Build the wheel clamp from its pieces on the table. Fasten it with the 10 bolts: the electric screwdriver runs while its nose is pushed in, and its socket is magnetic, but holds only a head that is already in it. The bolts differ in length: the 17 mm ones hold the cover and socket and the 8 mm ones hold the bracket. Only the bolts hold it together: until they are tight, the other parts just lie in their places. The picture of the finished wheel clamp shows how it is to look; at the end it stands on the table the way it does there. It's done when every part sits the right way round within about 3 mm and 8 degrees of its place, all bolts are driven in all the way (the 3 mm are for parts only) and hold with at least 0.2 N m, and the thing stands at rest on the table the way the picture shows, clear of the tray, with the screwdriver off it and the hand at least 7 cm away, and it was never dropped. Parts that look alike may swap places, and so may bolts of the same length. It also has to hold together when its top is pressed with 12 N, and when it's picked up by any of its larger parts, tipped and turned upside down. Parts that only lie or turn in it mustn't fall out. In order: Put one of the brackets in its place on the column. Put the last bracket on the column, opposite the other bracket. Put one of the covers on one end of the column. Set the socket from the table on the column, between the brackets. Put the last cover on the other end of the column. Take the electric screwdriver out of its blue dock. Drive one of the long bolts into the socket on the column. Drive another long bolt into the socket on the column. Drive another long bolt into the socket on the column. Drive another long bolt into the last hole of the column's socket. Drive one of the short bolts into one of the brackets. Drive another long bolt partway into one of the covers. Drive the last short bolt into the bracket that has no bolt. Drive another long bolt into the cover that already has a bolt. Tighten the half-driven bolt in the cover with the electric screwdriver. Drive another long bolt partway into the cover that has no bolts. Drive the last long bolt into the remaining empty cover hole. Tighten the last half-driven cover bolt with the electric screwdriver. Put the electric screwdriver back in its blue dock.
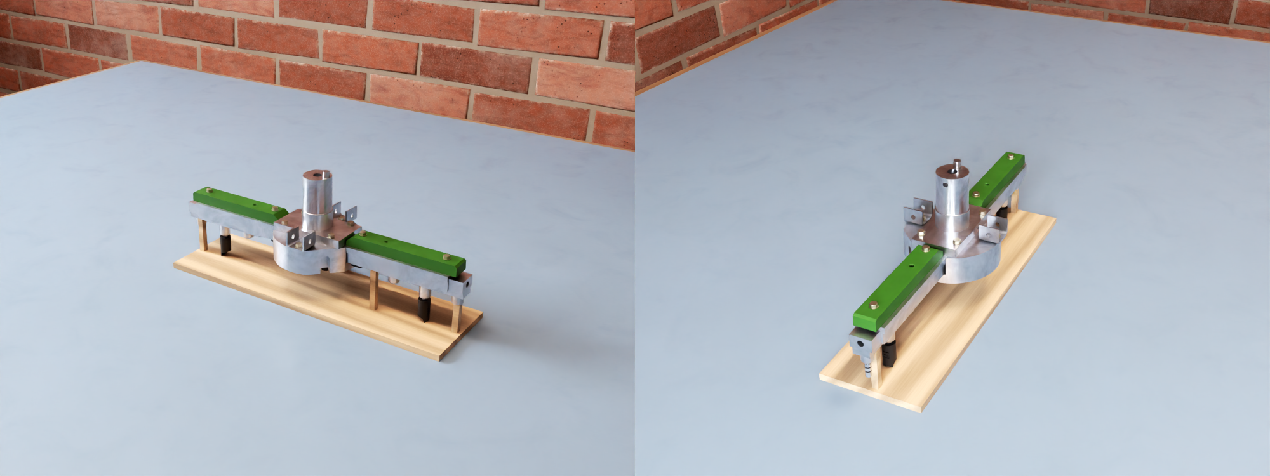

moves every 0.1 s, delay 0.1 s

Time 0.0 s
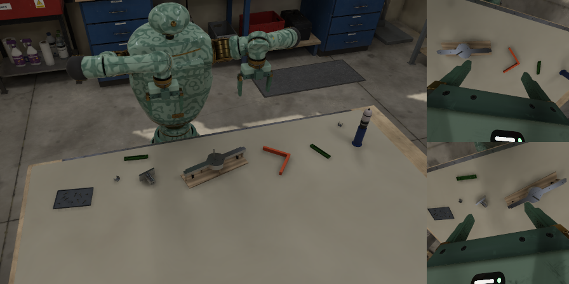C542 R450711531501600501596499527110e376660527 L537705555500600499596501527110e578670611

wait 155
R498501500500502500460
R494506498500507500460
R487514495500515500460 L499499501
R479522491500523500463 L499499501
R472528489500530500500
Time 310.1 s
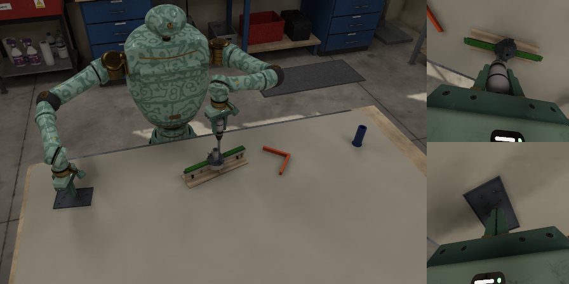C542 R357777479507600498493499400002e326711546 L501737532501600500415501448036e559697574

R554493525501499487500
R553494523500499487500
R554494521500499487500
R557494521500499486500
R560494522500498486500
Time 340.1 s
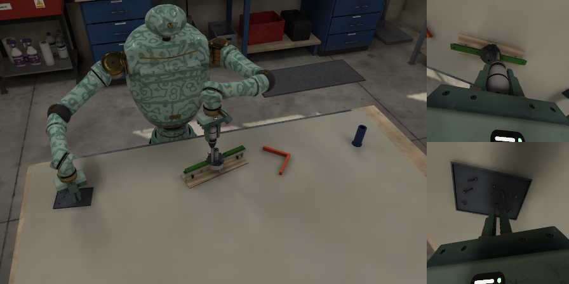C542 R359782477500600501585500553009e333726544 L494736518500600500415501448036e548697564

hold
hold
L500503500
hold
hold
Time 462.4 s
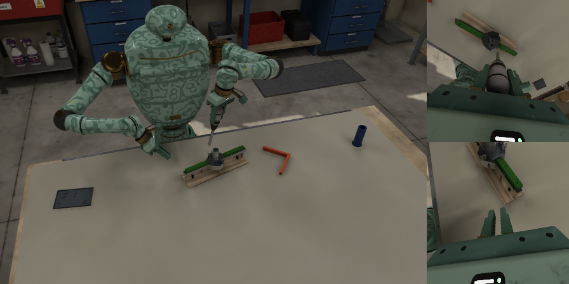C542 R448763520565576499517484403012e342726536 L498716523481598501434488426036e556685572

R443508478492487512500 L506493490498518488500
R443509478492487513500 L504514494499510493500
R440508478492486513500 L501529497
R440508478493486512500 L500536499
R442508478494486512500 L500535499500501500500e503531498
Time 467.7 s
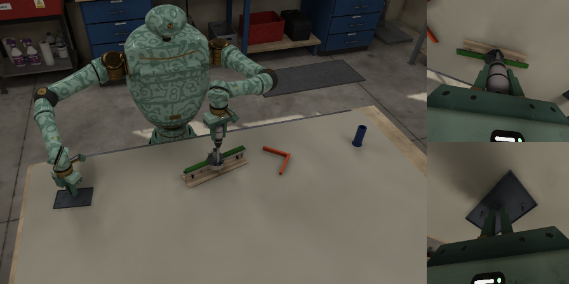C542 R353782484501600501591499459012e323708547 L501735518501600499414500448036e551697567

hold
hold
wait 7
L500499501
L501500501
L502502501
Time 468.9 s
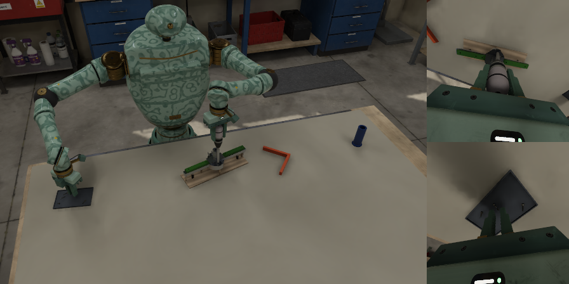C542 R353782484501600501591499459012e323708547 L501735518501600499414500448036e551697567

L501502500
L500501500
L499501501
L500501501
L500501501
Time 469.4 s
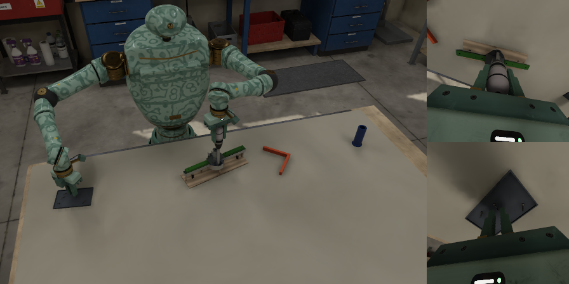C542 R353782484501600501591499459012e323708547 L501736518501600499414500448036e552698567

L500501501
L500501501
L500498501
hold
hold
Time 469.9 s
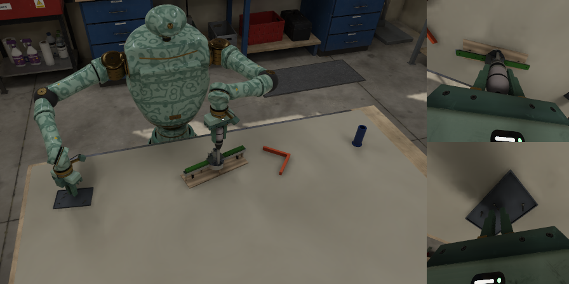C542 R353782484501600501591499459012e323708547 L501737518501600499414500448036e552699567

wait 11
L500499501
L500500501
hold
L499499501
L499499500
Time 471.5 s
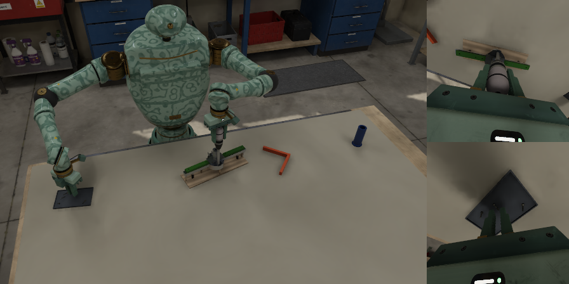C542 R353782484501600501591499459012e323708547 L501737518500600499414500448036e552699567

L500499499
hold
L501500501
L500500502
hold
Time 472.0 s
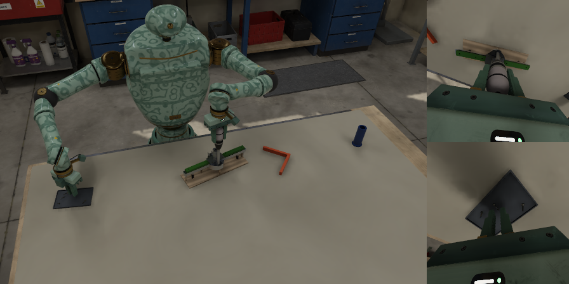C542 R353782484501600501591499459012e324708547 L501737518500600499414500448036e552699567

L499500500
hold
hold
hold
hold
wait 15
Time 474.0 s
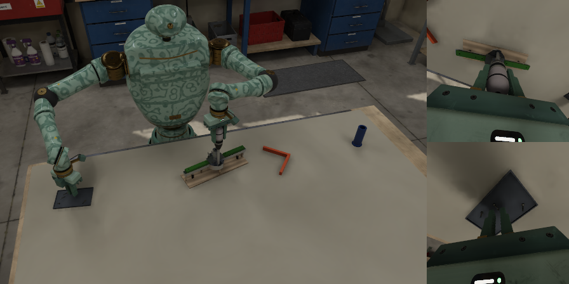C542 R353782484501600501591499459012e323708547 L501737518501600500414500448036e551698567

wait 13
L500501501
L500503501
hold
L500503500
hold
hold
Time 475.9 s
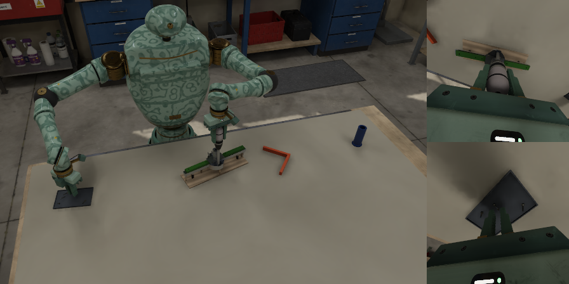C542 R353782484501600501591499459012e323707547 L501737518501600499414500448036e552699567

hold
hold
hold
Le501497501
L500503500
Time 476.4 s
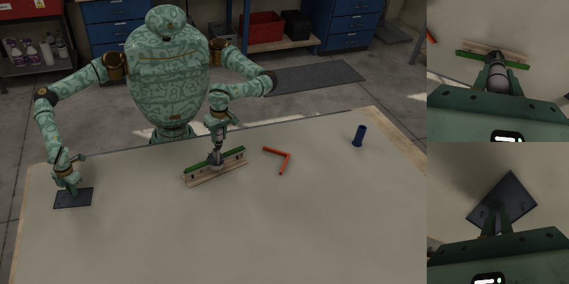C542 R353782484501600501591499459012e324708547 L501738518501600499414500448036e552699567

hold
hold
L500503500
hold
hold
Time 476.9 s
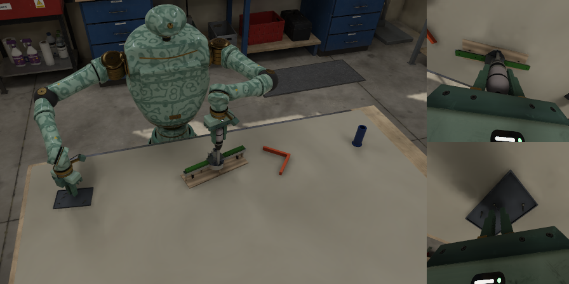C542 R353782484501600501591499459012e324707547 L501738518501600500414500448036e552698567

hold
hold
L500503501
hold
hold
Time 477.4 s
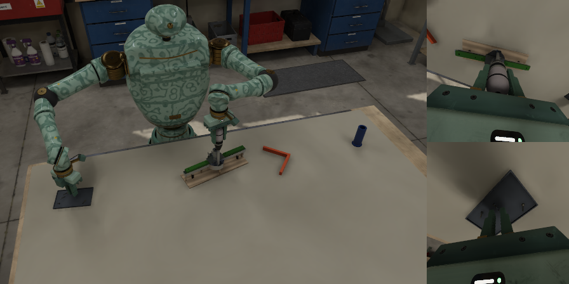C542 R353782484501600501591499459012e324707547 L501738518501600499414500448036e552698568

L500503500
hold
R500501501
R500504502
R500505502
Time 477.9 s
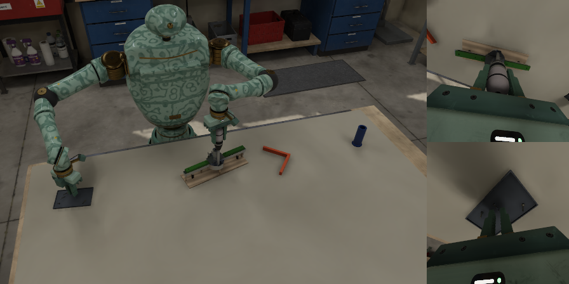C542 R353782484501600500591499459012e324707547 L501738518501600499414500448036e552698568

R500506501 L500503500
R500506500
R500505500
R501504500499500500500 L500503501
R501503500
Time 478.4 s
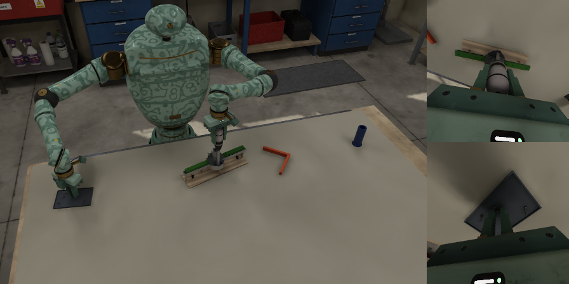C542 R352785484501600501591499459012e324708547 L501738518501600500414500448036e552698567

L500503500
R500501500 L500503500
R500502500
R500500500
hold
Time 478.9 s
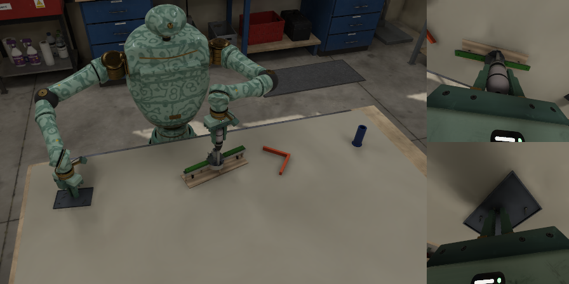C542 R353786484501600500591499459012e324709547 L501739518501600499415500448036e552698568

hold
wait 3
L500504500
hold
L500503500
hold
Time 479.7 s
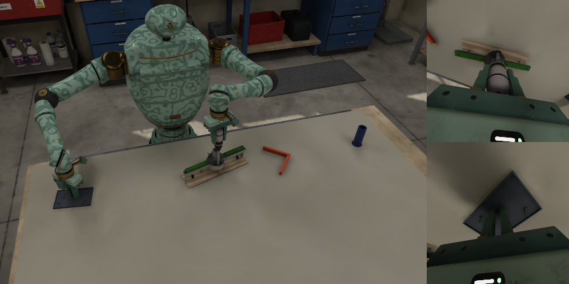C542 R353786484501600500591499459012e324709547 L501739518501600499414500448036e552699568

hold
hold
R500500500500500500488
hold
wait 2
R500497500
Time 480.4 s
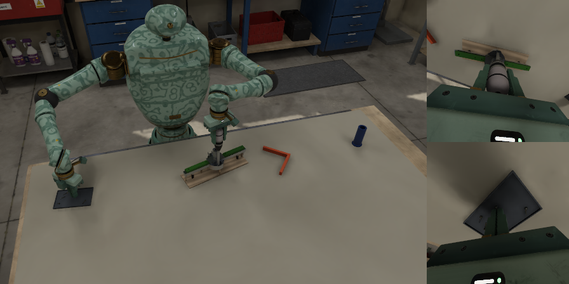C542 R353786484501600500591499459002e324709547 L501739518501600499414500448036e552699567

R501489501
R501482501
R501480500
R500484500
R500491499
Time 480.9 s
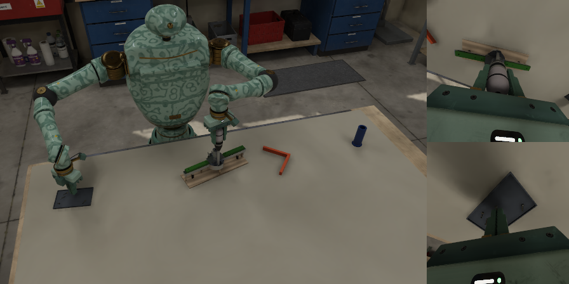C542 R353780484501600500591499459002e323707548 L501739518501600499414500448036e552699568

hold
hold
hold
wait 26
R502499501500501500500 L500503501500499500500
R510498504500503498500 L500501500500496500500
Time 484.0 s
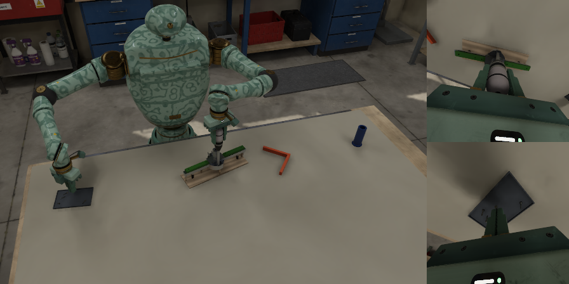C542 R353778484501600500591499459002e323706548 L501739518501600500414500448036e552699567

R521497508501506495500 L500496500500493500500
R536497514501509492500 L500486500
R548497519501512489500 L500477501
R553495522502514487500 L500473501
R554494522503514487500 L499475501
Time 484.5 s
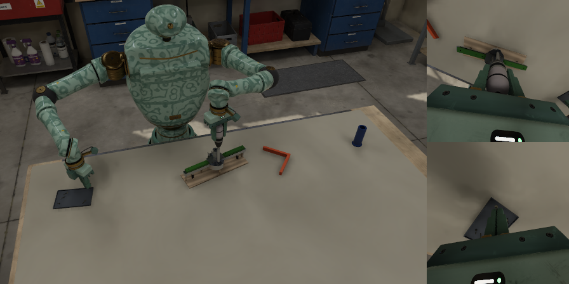C542 R370776490514599500583488446002e322707549 L501732518501600500418500443036e552694567

R555493521503514487500 L500473500
R555493521504514487500 L501466499
R555492522505514486500 L501461500
R554491521505514486500 L501461502500501501500
R556491521506514487500 L499471504499505505500
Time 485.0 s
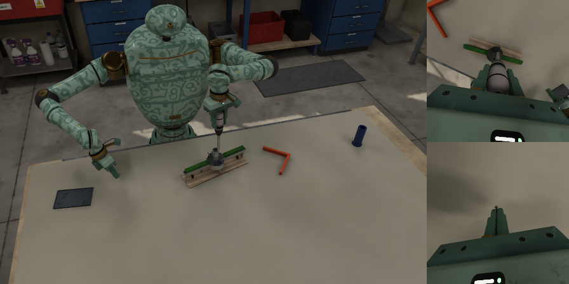C542 R395773500534594500564477427002e324710548 L501718517501600500418500443036e550682568

R557492521506513487500 L496485508499511509500
R558493520507513487500e514515488 L494505514498519515500
R558494519508513487500 L491520518496525520500
R559494518508512487500 L490528520494528523500
R557495518508511486500 L491528519493527523500e515565518
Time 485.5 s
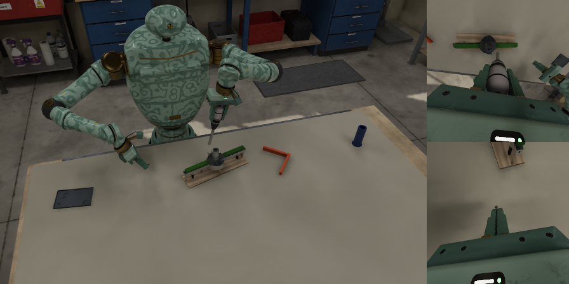C542 R428769511556583500536476410002e330718543 L498716523476597498407476471036e556689572

R555495519509512486500 L493522516493520518500
R554494519510512487500 L495514511495513511500
R555492521510511487500 L497505506498506505500
R555491522510510487500
R553491521510509487500
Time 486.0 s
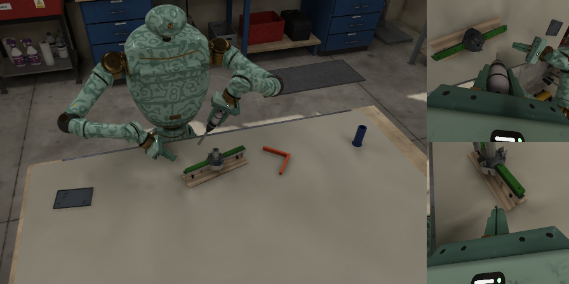C542 R456767521574568500513487402002e344731538 L495724529454589500411454498036e560711578

R547492518509508489500
R534495513507506492500
R521497508504504495500
R509499504502502497500
hold
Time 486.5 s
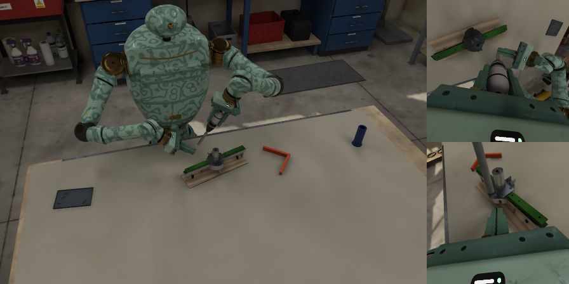C542 R474764528583556500501498400002e358744538 L495724529454589500411454498036e560711578

hold
hold
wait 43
L499500501
L497505501
L495510500
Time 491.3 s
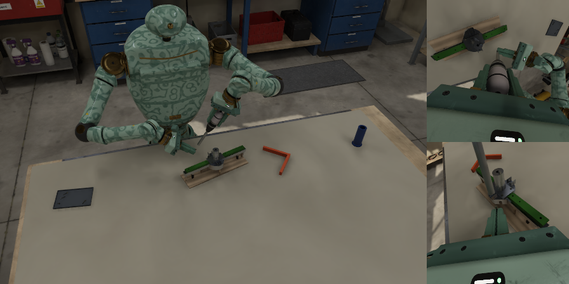C542 R474764528583555500501499400002e359744539 L495725529454589500411454498036e560711578

L494513500
L494513500
L495508501
L497503501
L499501501
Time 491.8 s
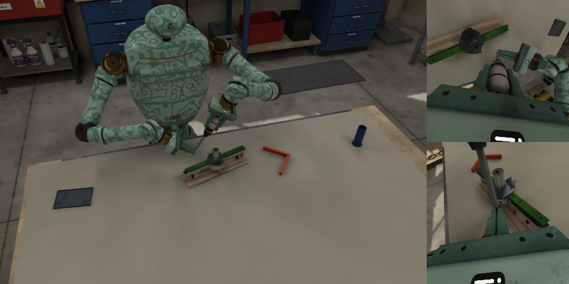C542 R474764528583555500501499400002e359744539 L492731529454589500411454498036e559716578

L499501500500500501500
L499501500502497501500
L498500500503493501500
L499499502504491500500
R501497501 L500499502504491500500
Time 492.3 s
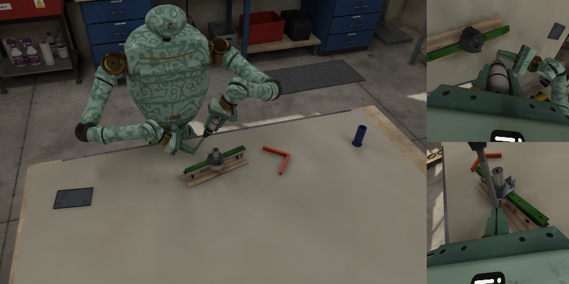C542 R474764528583556500501499400002e358744539 L492731529454589500412454491036e559716578

L501501502504491501500
L501501500505492501500
L501501499505492500500
L500500499504492499500
L499500499504491499500
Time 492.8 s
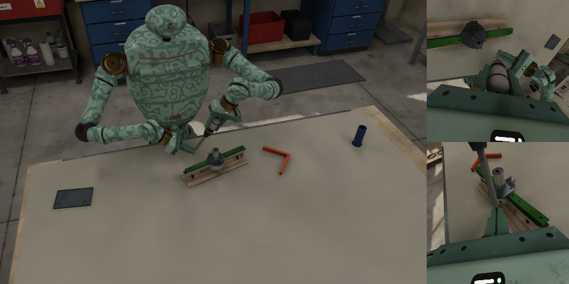C542 R474764528583556500501499400002e359744539 L493732529453588500415454474036e560715579

L498500499505489499500
L499500500509481499500
L500500502513473500500
L500500502516468500500
L500500501517468500500
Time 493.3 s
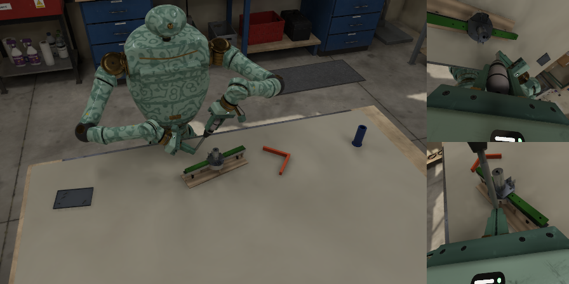C542 R474764528583556500501499400001e359744539 L492732529453588500430462440036e562711580

L499500500516469499500
L499499500516469499500
L499499500516469500500
L500500500514472500500
L499500500504490500500
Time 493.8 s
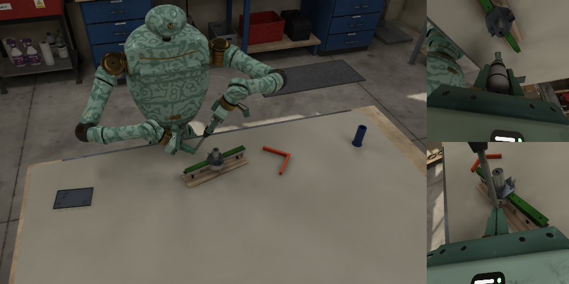C542 R474764528583556500501499400001e359744539 L492732529453588501475488404036e564705581

L499499500496506500500
L499499500495508500500
hold
hold
hold
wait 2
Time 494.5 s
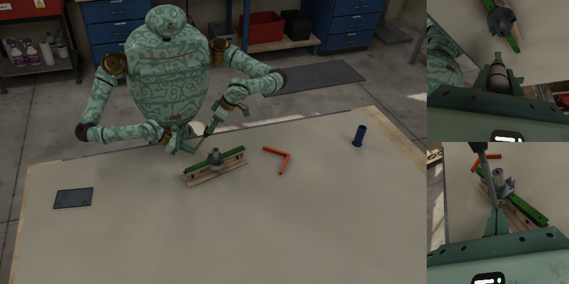C542 R474764528583556500500499400002e359744539 L492732529453588501474487404036e564704581

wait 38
R500499501500500500515
R500499501500500500508
hold
hold
R497499500 L501496501
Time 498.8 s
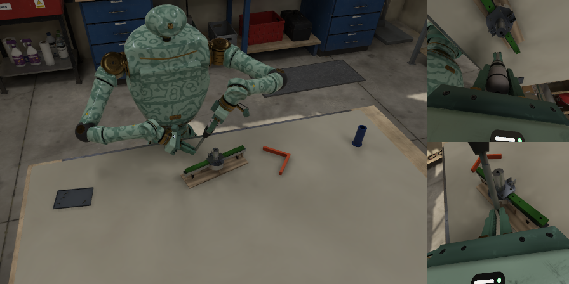C542 R475764528583556500501499400009e359744539 L492732529453588500474487404036e564705581

R491496500 L504492501499501499500
R482494498500500501500 L507482501497505496500
R470496494500500504500 L511468502494512491500
R460498489500501507500 L515459503491520486500
R453501484501501509500 L519459504490527481500
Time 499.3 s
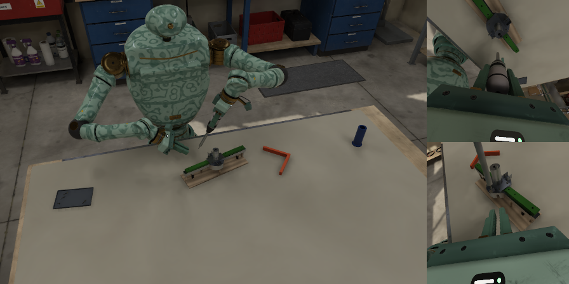C542 R465762526581559499500499400009e352741539 L496723529461592500461484409035e564699580

R449505480501501510500 L523475505491531479500
R446508477501500511500 L525503505493532479500
R446509477501500512500 L522526504495528481500
R445507476501501512500 L516535503498520486500e500523498
R445507476501501512500 L508530502499512492500
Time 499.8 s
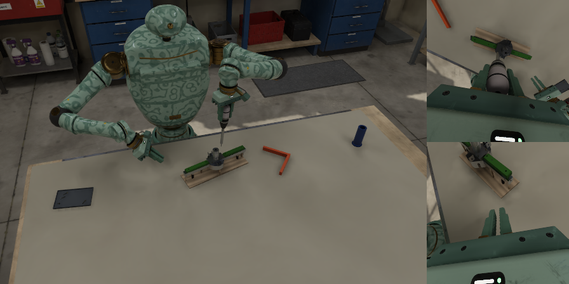C542 R441765516570571499499500400009e335727543 L507720531493600499420494440036e561689578

R446506477501501512500 L503520501
R446506478501501512500 L501510500500501499500
R446507478501501512500 L500503500
R446508478501502512500
R446508478500502512500
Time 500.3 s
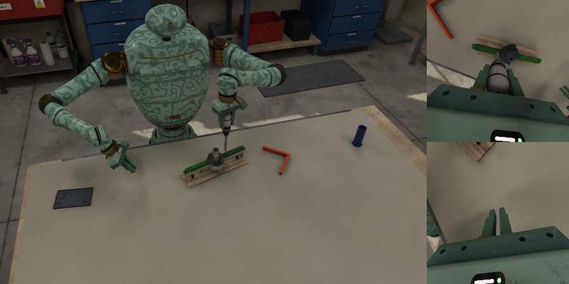C542 R410769503552585499497501400009e326716548 L509730531500600499414500449036e561697577

R446507479500501512500
R447506480500501512500
R447506481501501512500
R445507480500502512500
R445507479500502512500
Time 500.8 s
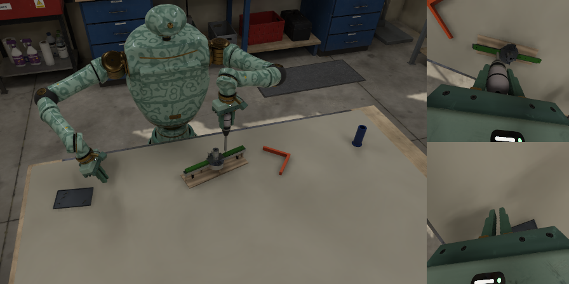C542 R384772493535594499494501400009e322710551 L509730531500600499414500449036e561697577

R445506479500501512500
R445505479500501512500
R445505477500502512500
R447506477500502512500
R449507478500501512500
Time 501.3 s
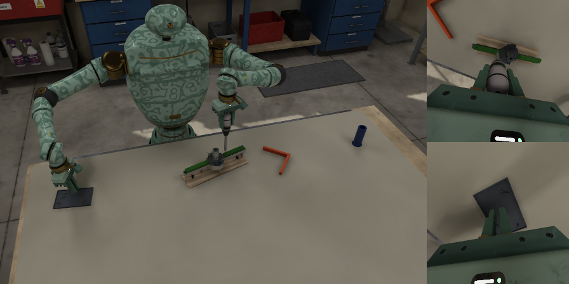C542 R353775481514599499491500400009e322709550 L509730531500600499414500449036e561697577

R456509482499501510500
R469512487499501507500
R482513493499500505500
R493511497
R498507499
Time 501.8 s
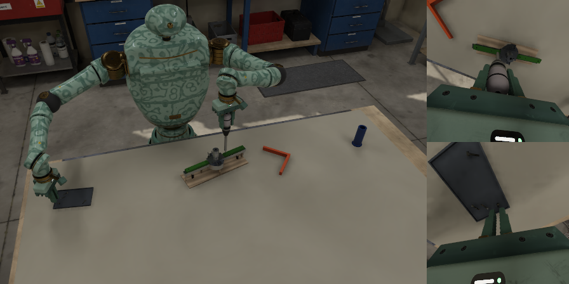C542 R336781474502600499490499401009e326711545 L509730531500600499414500449036e561697577

hold
hold
hold
hold
hold
hold
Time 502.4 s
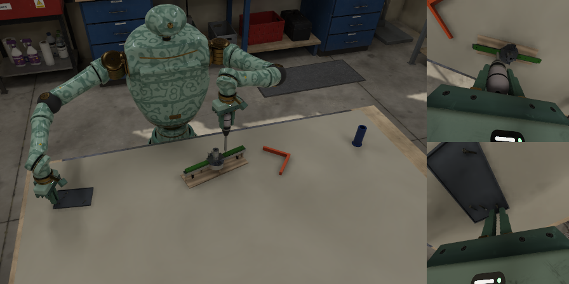C542 R336782473500600498490498401009e327712545 L509730531500600499414500449036e561697577

hold
hold
hold
hold
hold
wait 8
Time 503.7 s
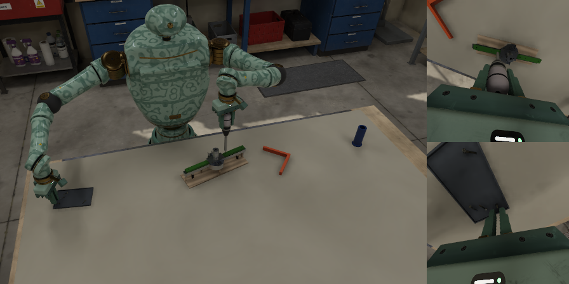C542 R336782473500600498490498401009e327712545 L509730531500600499414500449036e561697577

hold
hold
hold
hold
hold
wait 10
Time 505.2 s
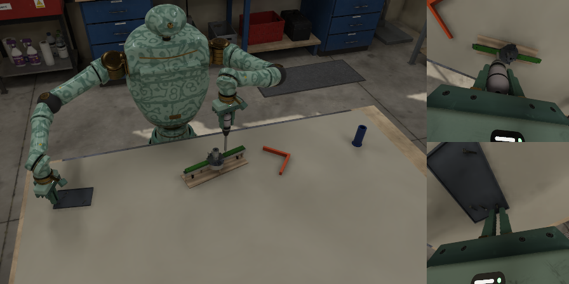C542 R336782473500600498490498401009e327712545 L509730531500600499414500449036e561697577

hold
hold
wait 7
L500499502
L499501504
L499502504
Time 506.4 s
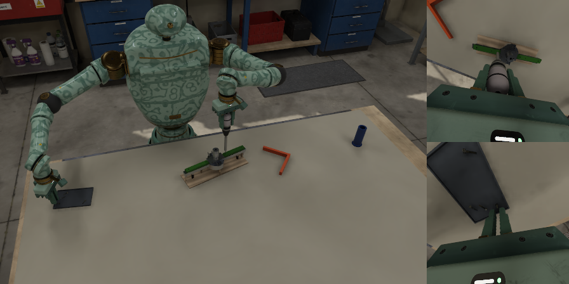C542 R336782473500600498490498401009e327712545 L509730531500600499414500449036e561697577

L500502503
L500502502
L500502501
L500498501
hold
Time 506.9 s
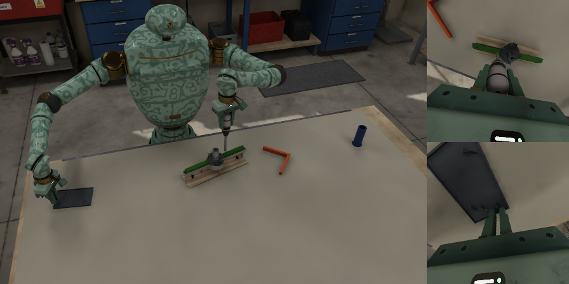C542 R336782474500600498490498401009e327712545 L509731532500600499414500449036e562698578

hold
hold
hold
hold
hold
hold
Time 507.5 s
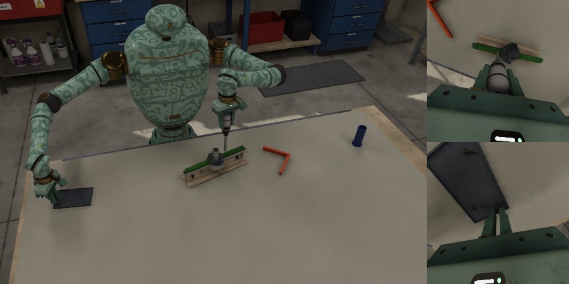C542 R336782473501600498490498401009e327712545 L509731532500600499414500449036e562698578

hold
hold
hold
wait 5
L499497500
hold
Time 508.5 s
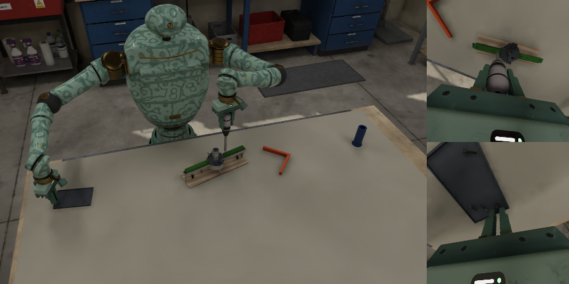C542 R336782473500600498490498401009e327712545 L509731532500600499414500449036e562698578

L499498499
hold
L500501501
L500502501
L500502500
